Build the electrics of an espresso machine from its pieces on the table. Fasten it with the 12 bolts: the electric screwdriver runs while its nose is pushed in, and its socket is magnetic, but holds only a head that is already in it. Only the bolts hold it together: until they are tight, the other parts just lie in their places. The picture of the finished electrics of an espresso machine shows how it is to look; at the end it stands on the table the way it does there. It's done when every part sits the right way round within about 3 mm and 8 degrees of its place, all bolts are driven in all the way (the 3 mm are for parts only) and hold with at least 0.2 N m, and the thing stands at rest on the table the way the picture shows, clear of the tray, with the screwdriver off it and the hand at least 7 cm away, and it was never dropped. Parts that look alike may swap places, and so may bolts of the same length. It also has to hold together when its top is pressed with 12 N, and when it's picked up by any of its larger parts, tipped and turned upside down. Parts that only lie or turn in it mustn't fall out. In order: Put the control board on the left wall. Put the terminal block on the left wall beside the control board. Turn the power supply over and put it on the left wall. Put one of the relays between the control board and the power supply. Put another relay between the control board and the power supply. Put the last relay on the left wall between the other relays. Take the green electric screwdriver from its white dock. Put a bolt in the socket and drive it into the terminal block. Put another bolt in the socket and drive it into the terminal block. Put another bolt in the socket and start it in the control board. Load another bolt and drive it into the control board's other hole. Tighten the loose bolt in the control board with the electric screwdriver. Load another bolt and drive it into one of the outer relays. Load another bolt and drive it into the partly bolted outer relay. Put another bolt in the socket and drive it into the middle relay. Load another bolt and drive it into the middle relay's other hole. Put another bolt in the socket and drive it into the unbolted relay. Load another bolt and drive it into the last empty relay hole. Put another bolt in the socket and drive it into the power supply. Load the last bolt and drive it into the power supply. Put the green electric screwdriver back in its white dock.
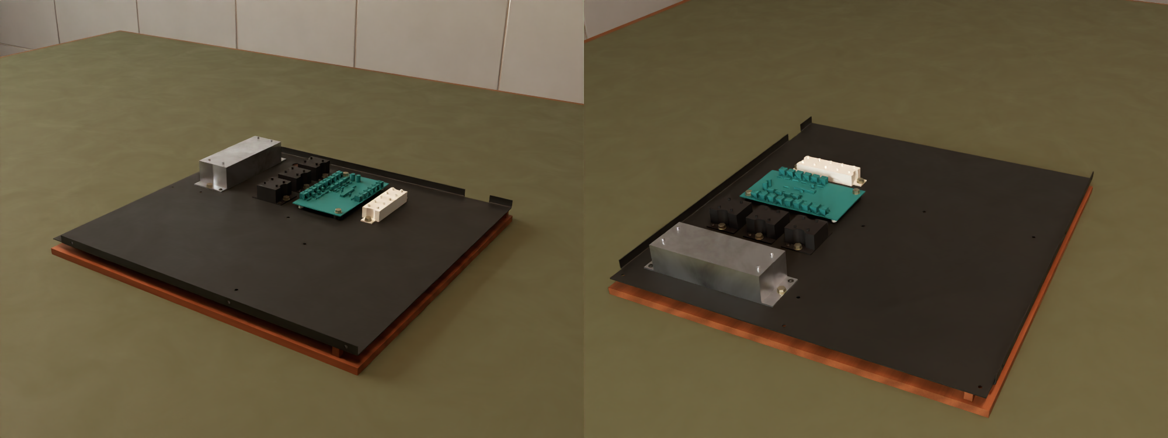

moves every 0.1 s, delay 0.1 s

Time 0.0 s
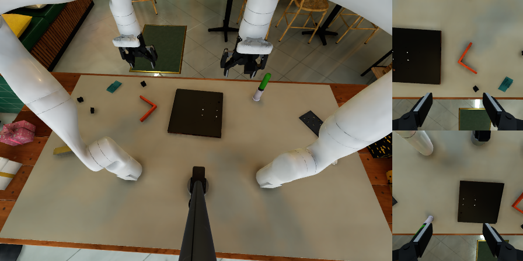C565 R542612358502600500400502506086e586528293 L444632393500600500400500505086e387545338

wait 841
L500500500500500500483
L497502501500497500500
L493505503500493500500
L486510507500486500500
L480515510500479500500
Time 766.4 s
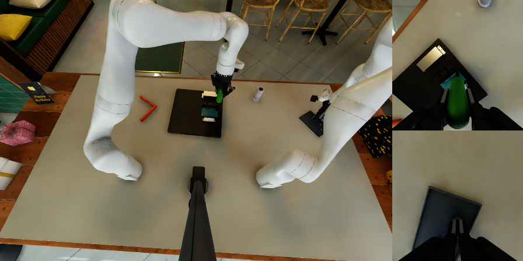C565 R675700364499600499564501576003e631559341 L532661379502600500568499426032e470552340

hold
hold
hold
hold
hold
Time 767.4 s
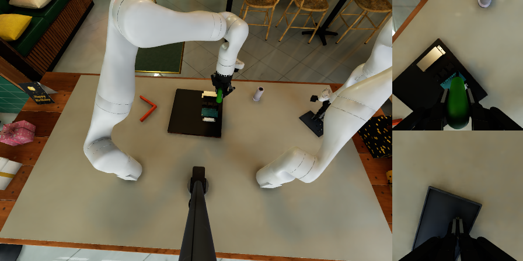C565 R675700364499600499564501576003e631559341 L532661379502600500568499426032e470552340

hold
hold
hold
hold
hold
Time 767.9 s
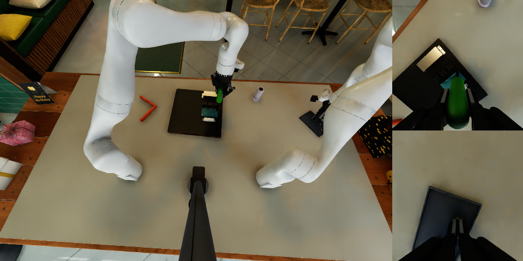C565 R675700364499600499564501576003e631559341 L532661379502600500568499426032e470552340

hold
hold
hold
hold
hold
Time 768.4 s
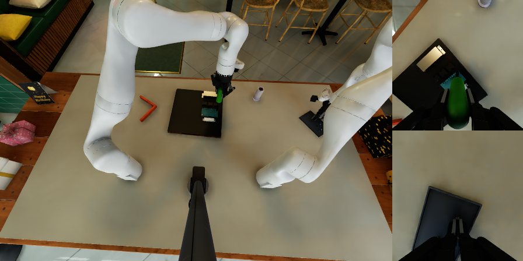C565 R675700364499600499564501576003e631559341 L532661379502600500568499426032e470552340

hold
hold
hold
hold
hold
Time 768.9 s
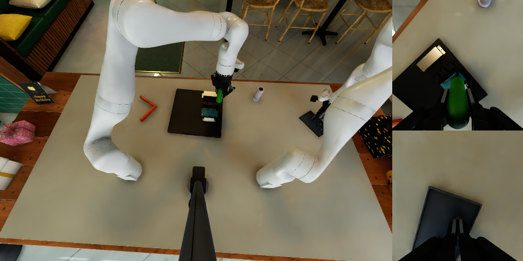C565 R675700364499600499564501576003e631559341 L532661379502600500568499426032e470552340

hold
hold
hold
hold
hold
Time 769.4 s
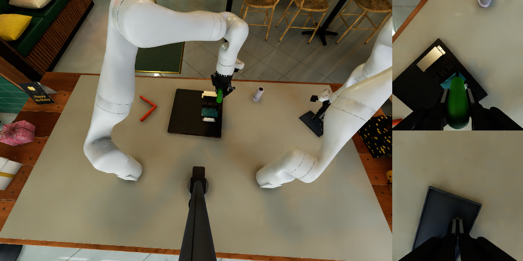C565 R675700364499600499564501576003e631559341 L532661379502600500568499426032e470552340

R500499500
R500494500 L499502500
R501489500e493495499 L499498500
R501486501 L499490500
R500489501 L495485498
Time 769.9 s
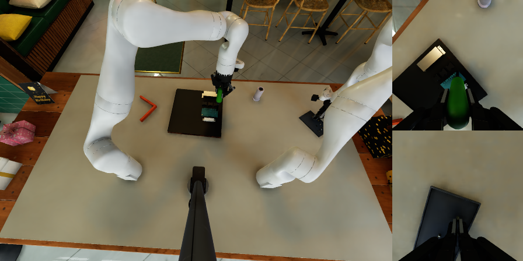C565 R675698364499600499565501576003e630557341 L532661379502600500568499426032e470552340

R500494500 L488480496
L480484492
L468492487
L462496485
L463500485
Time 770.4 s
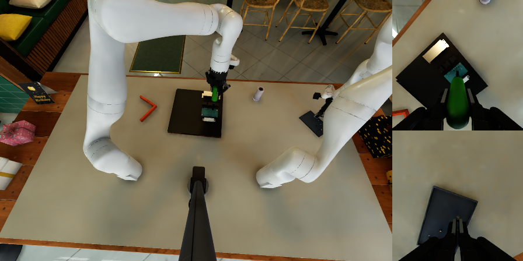C565 R675695364499600499564501576003e628556340 L523654375502600500568499427031e462545335

L471502488
L483503494
L492503499
hold
hold
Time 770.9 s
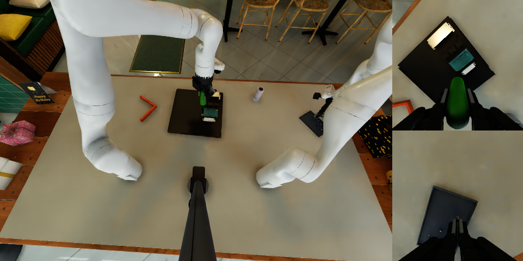C565 R675695364499600499564501576003e628556340 L510656370502600500568499426031e453540330

hold
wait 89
L500500500
L500502500
L500505500
L500507501
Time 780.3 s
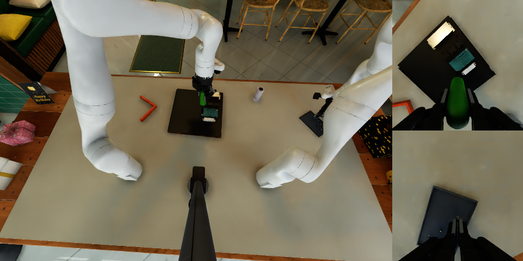C565 R675695364499600499564501576003e628556340 L510656371502600500568499427031e453540330

L499507501
L499506500
L500505500
L501505500
L500506500
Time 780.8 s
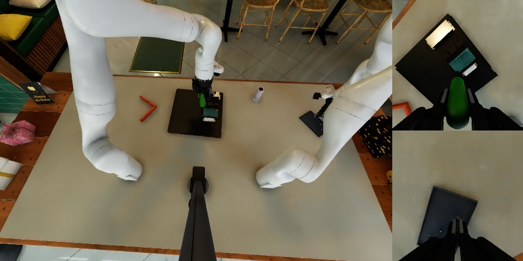C565 R675695364499600499564501576003e628556340 L510660371502600500568499426031e454541331

L500507499
L500507499
L500506500
hold
hold
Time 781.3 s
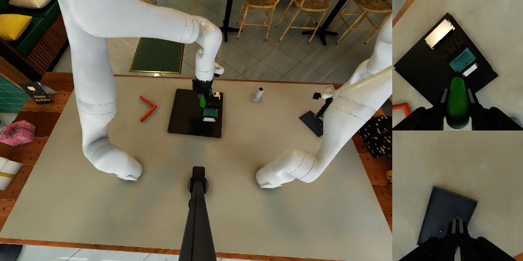C565 R675695364499600499564501576003e628556340 L510661371501600500568499427031e455541332

hold
L499505500
hold
L499505500
hold
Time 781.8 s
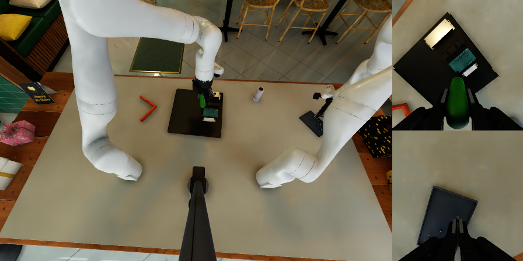C565 R675695364499600499564501576003e628556340 L510661371502600500568499427031e455541332

L499506500
hold
hold
hold
hold
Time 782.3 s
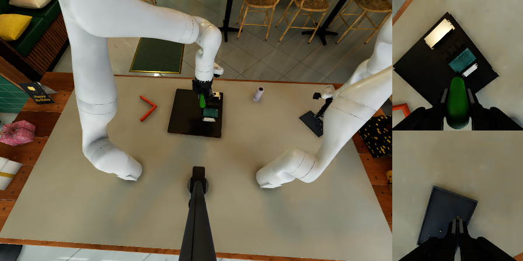C565 R675695364499600499564501576003e628556340 L510661371502600500568499426031e455541332

hold
hold
hold
L499506500
L499505500
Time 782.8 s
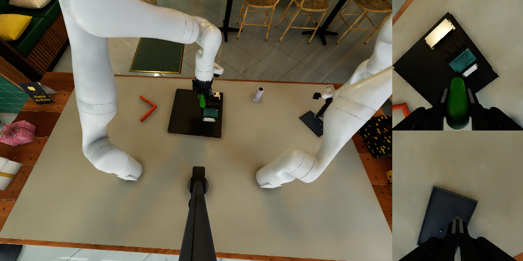C565 R675695364499600499564501576003e628556340 L510661371502600500569499427032e455541332

hold
hold
hold
hold
hold
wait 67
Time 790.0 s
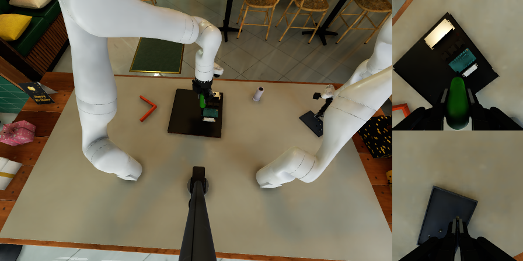C565 R675695364499600499564501576003e628556340 L510662371502600500568499426032e455541332

hold
hold
hold
hold
hold
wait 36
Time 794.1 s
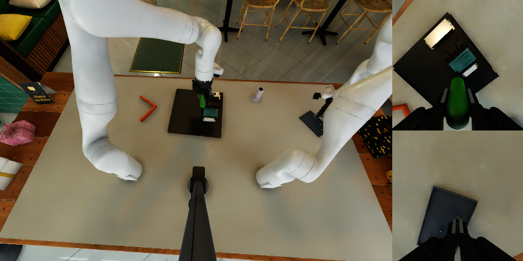C565 R675695364499600499564501576003e628556340 L510662371502600500568499426032e455541332

hold
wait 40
R496499500500500501500 L499503499
R489497500500499501500 L499500499
R477494501501498502500 L499495500
R465493502501497503500 L499490500
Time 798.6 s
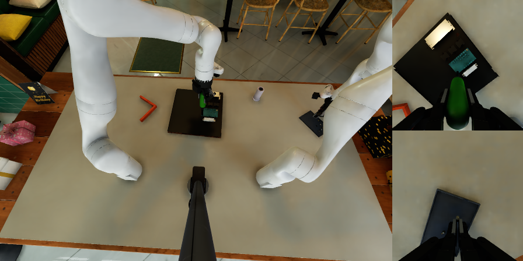C565 R671694364498600499564502577003e627555340 L510661371502600500568499426032e455541332

R456492503501497504500 L495484496500500500500
R450491505501497505500 L490480491500500498500
R449491504501496506500 L481487484499500495500
R448493504501496506500e481489493 L473493478498501493500
R448494504501496505500 L468498476498501492500
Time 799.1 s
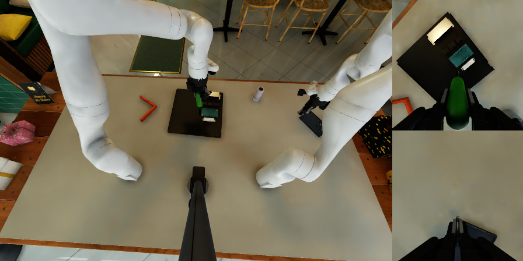C565 R646690367489599501558505581003e618548335 L503654366507600499567495426032e447536326

R447495504502496506500 L467499478498501491500
R447498503502496506500 L467500484498501491500
R447500503502497506500 L469499488498501492500
R448499503502497506500 L472499493498501493500
R449498503502496505500e487495497 L475499496498501493500
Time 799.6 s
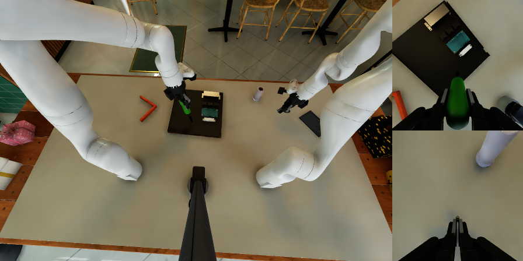C565 R618689369479598503552508585003e610543332 L486655357523597496564482425032e429530313

R449499502502496505500 L478499501498501493500
R448501501503496506500 L479499505498501493500
R449501502503497506500 L480499508498501493500
R448501503502497505500e489500503 L480499511499501493500
R448500504503496505500 L480500516499501493500
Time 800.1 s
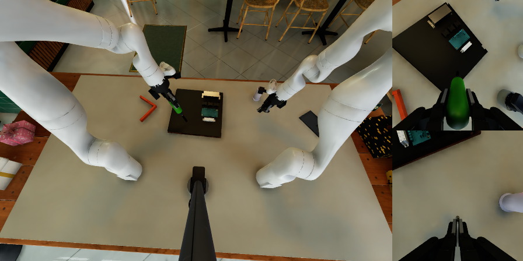C565 R589689371470595506545509589003e605542331 L475655359535593493559472425032e423529309

R449499503503496506500 L479501521498501492500
R449499504503497506500 L479500528498501491500
R448500504503497505500 L479500535498501490500
R447500504503496505500e490505510 L481501538498501490500
R448500505503497506500 L484503539498500491500
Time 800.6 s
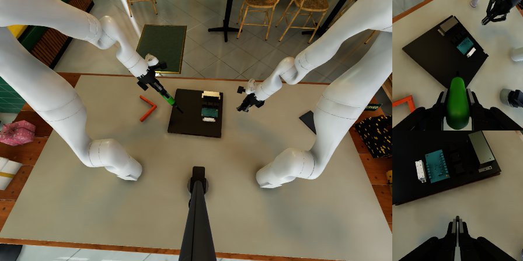C565 R561689373461592508538508592003e599543334 L463655374549586490552461424032e418532321

R448500505503497506500 L492505530499500493500
R447500504504497505500 L500508520500500496500
R447501504504497505500 L504508510500500498500
R448501504503497506500 L504506503
R449501505503497506500 L503503500
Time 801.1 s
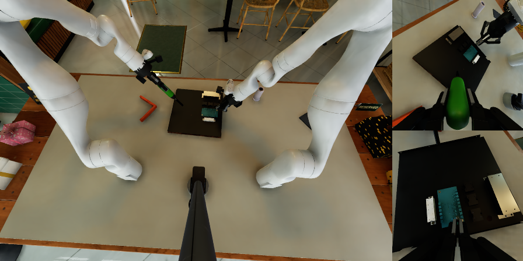C565 R532690375452587510531507595003e595547342 L461659386557581488548455425032e412539338

R448502506504497505500 L502501499
R448504506504497505500
R449505505504497506500
R452505504504497505500
R457504504504498505500e503537531
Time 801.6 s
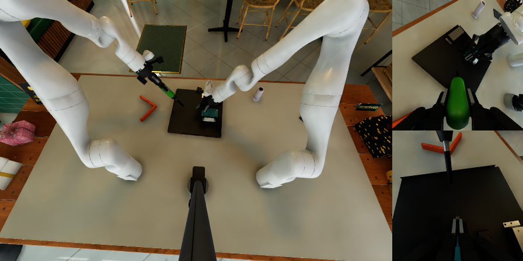C565 R504692377443582512525504597003e594560357 L462660385557581488548455425032e412539338

R468503503503498504500e504531525
R481503503
R490501503501500502500
hold
hold
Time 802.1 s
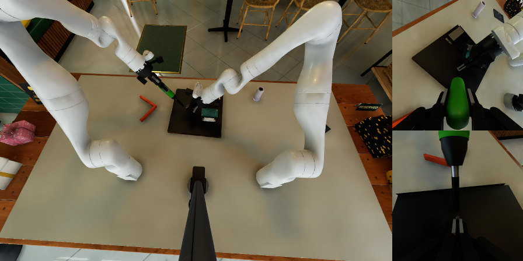C565 R491693379440579513523501597003e593572367 L462659385557581488548455425032e412539338

hold
hold
hold
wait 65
R499500500
R498500500
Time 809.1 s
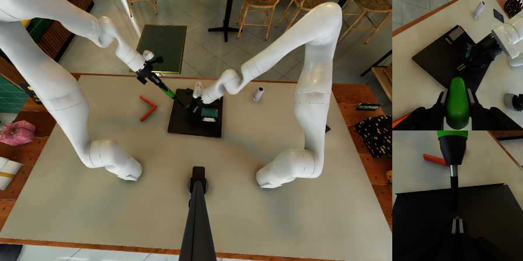C565 R492693379439578513523501597003e595573367 L462659385557581488548455425032e412539338

R496500499
R495500500
R494498500
R496496500
R496495499
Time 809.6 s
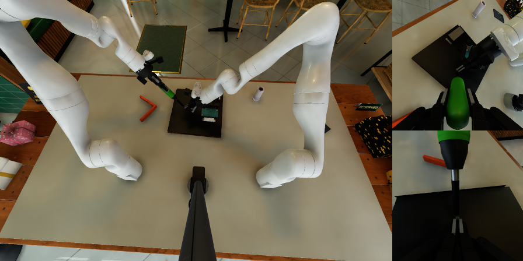C565 R490693379439578513523501597003e592573367 L462659385557581488548455425032e412539338

R497496500
hold
R499499501
R499499500501501499500
R499499500503504499500
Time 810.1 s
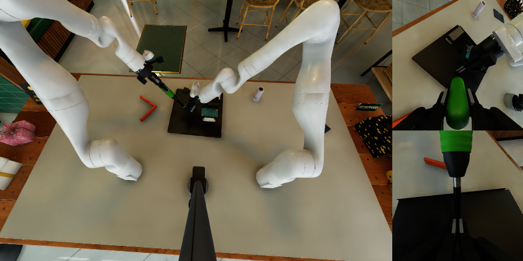C565 R488691379439578513523501597003e590570366 L462659385557581488548456425032e412539338

R499500499504507499500
R500500500505508499500
R499499500506508499500
R499500499505508499500
R499500499505507499500
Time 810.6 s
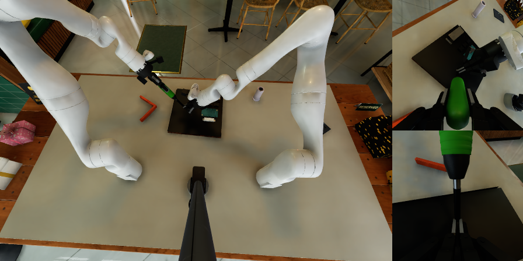C565 R488691378444578526534493594003e591577370 L462659385557582488548455425032e412539338

R499500499505507499500
R499500499505508499500
R499500499506508499500
R499501499505507499500
hold
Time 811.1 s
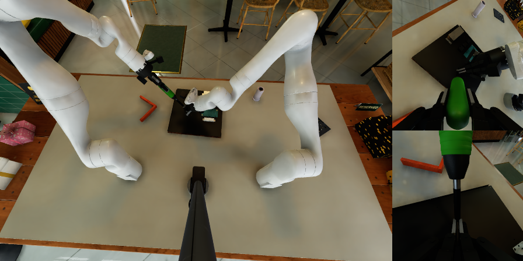C565 R487691378450576542547483587003e582581373 L462659385557582488548455425032e412539338

hold
hold
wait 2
L500499500
hold
L500499500500500498500
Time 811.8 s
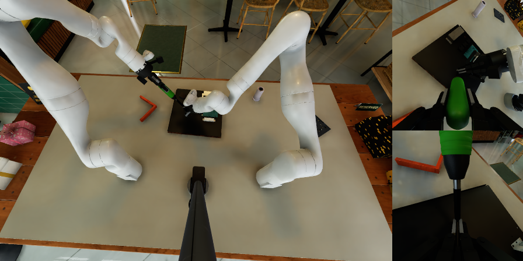C565 R487691378452575545549481585003e579582373 L462660385556582488549456425032e412539338

hold
hold
hold
hold
hold
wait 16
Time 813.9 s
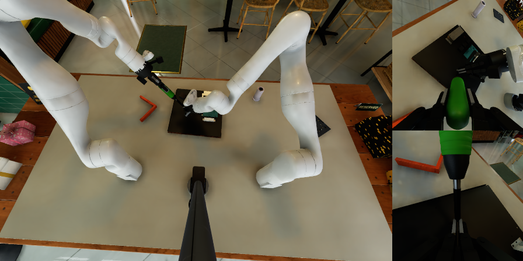C565 R487691378452575545549481585003e579582373 L462660385557581488548455425032e412539338

hold
R499500500500500500503
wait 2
R501499500
R502497499
R505493498499498500500 L498497501500500500500
R506490496498496500500e519488494 L496494501
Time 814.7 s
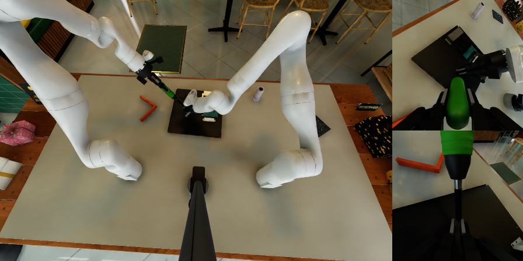C565 R488691377452575545549481585008e579581372 L462659385558581488548455425032e411539338

R508490497496495500500 L495492502
R508492497494493501500 L495493502
R507491500494491501500 L496495501
R506493500493490501500
R506494500493491501500
